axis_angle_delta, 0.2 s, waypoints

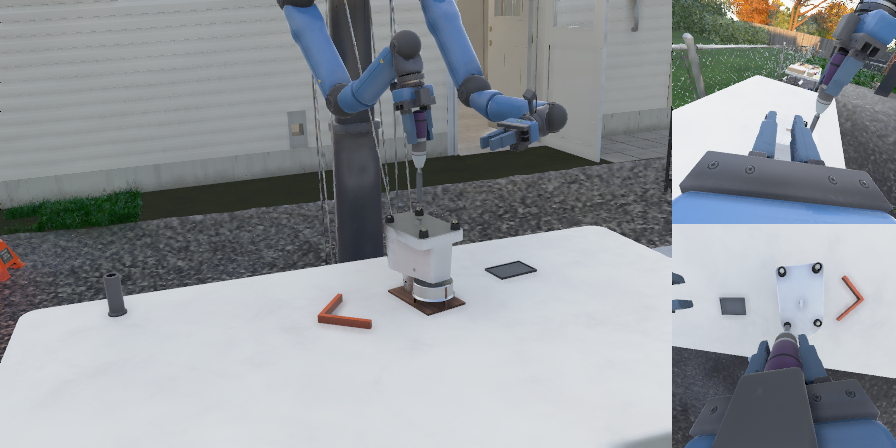R 597 -38 1152, 19 7 -98, 32 -95 0, 41. L 649 124 1129, 29 -95 -15, -96 -29 0, 23. Base. Camera 2166 -649 1480, -92 23 -31, 26 96 -6

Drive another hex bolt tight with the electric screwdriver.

right position: 0.0 0.0 0.1; rotation: 0.61 -0.36 -0.70 0.5; gripper: 0.1
left position: -0.1 0.0 0.0; rotation: 0.60 -0.34 -0.73 0.3
base: 0.0 0.0 0.0
